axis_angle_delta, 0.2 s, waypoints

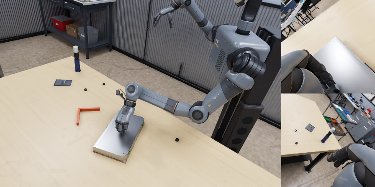R 388 -467 423, 0 0 -100, 100 0 0, 96, tips 17 -13 122, 29 106 123, 6 107 125, -18 107 121. L 596 211 56, -1 1 -100, -32 -95 -1, 4, tips 17 -34 124, 24 -54 125, 6 -54 123, -14 -42 56. Base. Camera 542 997 848, -3 -82 -57, -100 -3 9

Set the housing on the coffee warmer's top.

right position: 0.0 0.1 0.0; thumb: 0.0 0.0 0.0
left position: -0.1 0.1 -0.1; rotation: 0.40 0.89 0.22 0.1; gripper: 0.0; thumb: 0.7 -3.8 -1.8; index: -0.2 2.2 -1.1; middle: 0.0 1.5 -1.0; ring: 0.0 0.0 0.0
base: 0.0 0.0 0.0
